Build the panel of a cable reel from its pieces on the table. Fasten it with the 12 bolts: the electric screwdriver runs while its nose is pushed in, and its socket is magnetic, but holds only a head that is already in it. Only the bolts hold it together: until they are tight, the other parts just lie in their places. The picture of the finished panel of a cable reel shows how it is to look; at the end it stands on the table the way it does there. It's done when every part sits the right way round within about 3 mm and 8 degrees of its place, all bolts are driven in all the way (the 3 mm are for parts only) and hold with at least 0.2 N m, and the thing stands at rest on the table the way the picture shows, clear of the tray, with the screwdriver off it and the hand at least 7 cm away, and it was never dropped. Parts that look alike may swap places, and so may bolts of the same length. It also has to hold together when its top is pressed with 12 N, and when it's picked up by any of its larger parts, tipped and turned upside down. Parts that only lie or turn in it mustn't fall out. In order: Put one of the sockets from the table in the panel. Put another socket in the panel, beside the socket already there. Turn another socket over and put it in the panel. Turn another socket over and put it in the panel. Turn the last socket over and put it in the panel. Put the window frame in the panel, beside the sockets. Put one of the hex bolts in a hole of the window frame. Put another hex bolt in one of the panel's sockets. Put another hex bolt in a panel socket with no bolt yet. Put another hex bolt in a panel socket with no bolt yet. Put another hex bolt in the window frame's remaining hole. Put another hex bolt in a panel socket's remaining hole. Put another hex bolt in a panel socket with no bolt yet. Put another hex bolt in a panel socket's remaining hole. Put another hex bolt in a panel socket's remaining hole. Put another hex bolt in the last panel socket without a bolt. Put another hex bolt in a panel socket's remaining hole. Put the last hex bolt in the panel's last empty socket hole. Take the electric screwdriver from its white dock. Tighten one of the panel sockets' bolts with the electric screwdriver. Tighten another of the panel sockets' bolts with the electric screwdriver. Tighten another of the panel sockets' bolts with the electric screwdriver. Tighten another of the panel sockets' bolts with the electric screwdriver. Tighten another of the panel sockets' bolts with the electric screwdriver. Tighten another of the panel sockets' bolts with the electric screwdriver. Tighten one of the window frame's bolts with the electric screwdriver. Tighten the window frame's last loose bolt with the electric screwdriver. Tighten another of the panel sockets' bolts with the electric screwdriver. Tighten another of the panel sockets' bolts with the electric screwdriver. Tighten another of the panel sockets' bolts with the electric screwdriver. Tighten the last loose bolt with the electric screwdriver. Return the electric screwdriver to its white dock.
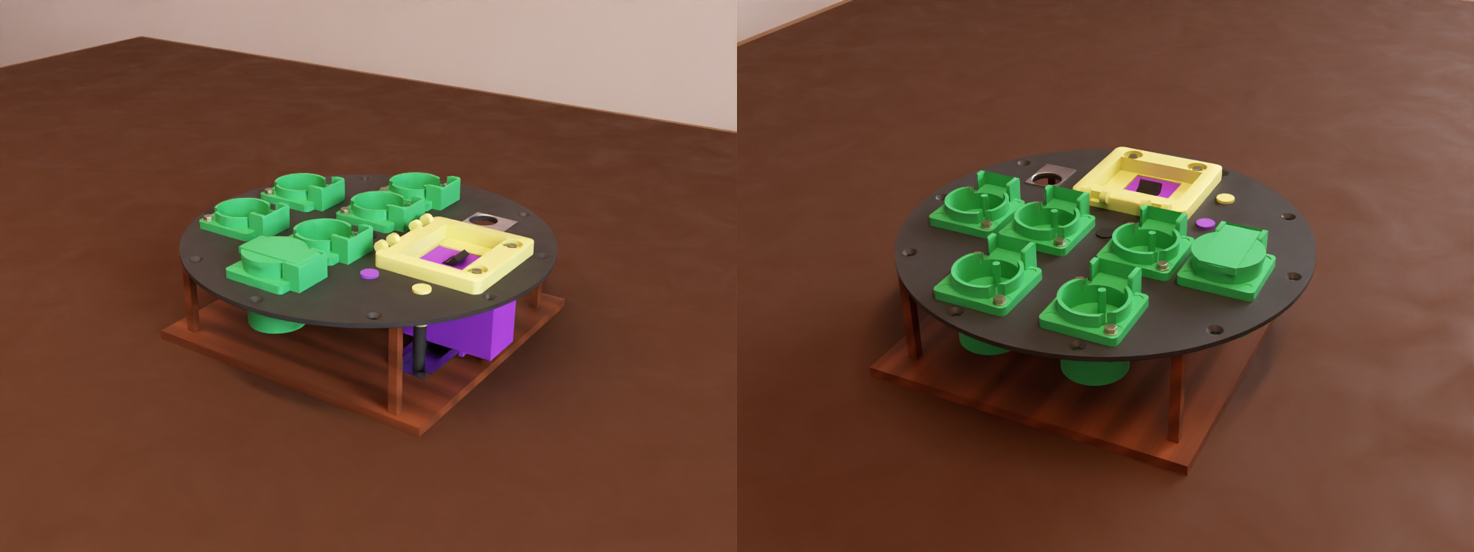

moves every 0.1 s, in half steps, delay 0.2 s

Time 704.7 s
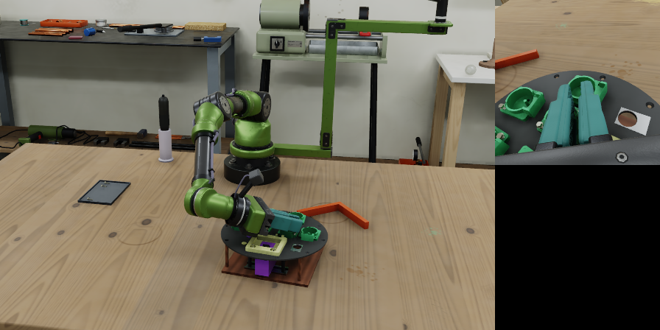C521 R527653558590535526528500404010e478605615

R438476537486494504500
R422488547477490507500
R417500551470486509500
R419506552465482512500
R424508549462478515500
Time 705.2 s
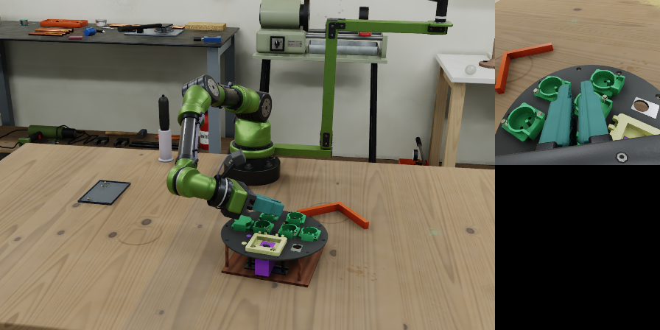C521 R515646565588540526532491406010e469594622

R427510544459474516500
R430512543459472516500
R430510543462472515500
R430508543464470516500
R430508543465468516500
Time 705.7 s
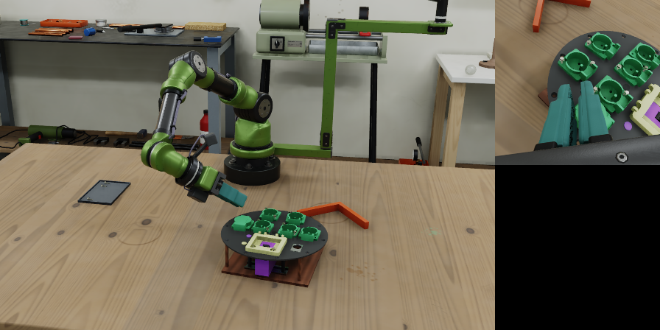C521 R494648578576560524553465423010e461583634

R428510542465466516500
R428510542467466517500
R428510542469464518500
R430512543471464518500e488476544
R429512545474462517500
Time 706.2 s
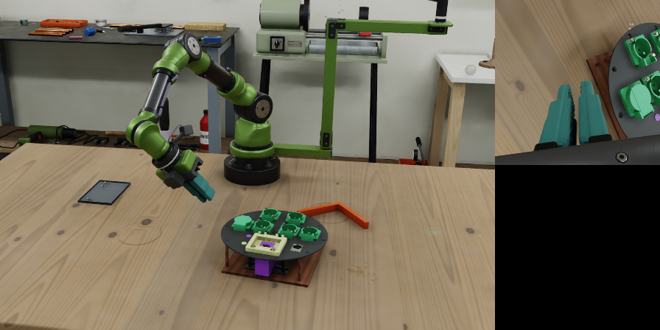C521 R475651589559578521577454456010e458574646

R430512543474462517500
R430510541475460519500
R430508541479460521500e516472530
R428510542481458519500e525470520
R427512544481458519500e526472517
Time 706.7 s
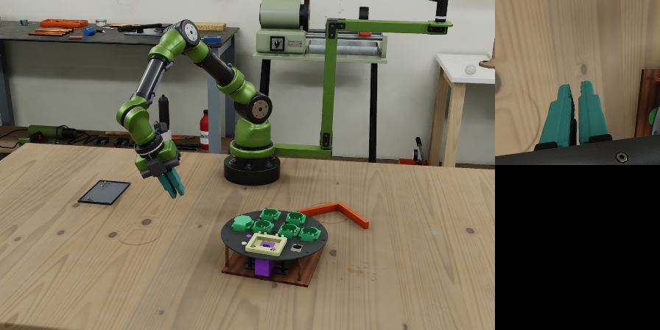C521 R456654601538591517592462499010e456567657

R427512544483458520500e526474517
R427510544487456521500e525478514
R428510542489456522500e524480512
R428510542489456522500e522484511
R428510542491456522500e518486510
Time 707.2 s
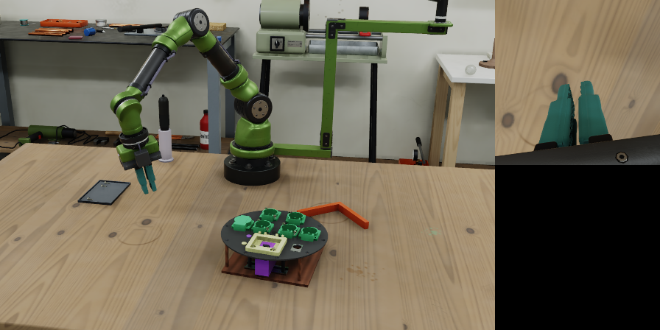C521 R436657613515598512589482541010e463560663

R427510544495456523500e517488507
R427510544497456524500
R425510545497458522500e503494509
R422514547499462523500e499500502
R422518547500468519500e490506499
